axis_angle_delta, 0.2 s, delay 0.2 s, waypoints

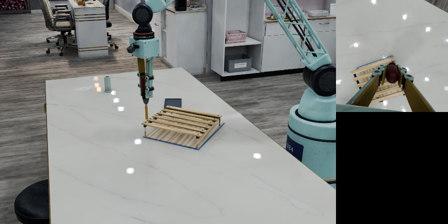R 766 -236 217, -1 0 -100, 30 -95 0, 32. Base. Camera 1163 1365 786, -27 -88 -38, -95 30 -1

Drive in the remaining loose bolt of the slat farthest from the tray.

position: 0.9 0.8 -0.2; rotation: -0.85 0.53 0.03 0.5; gripper: 1.5
base: 0.0 0.0 0.0
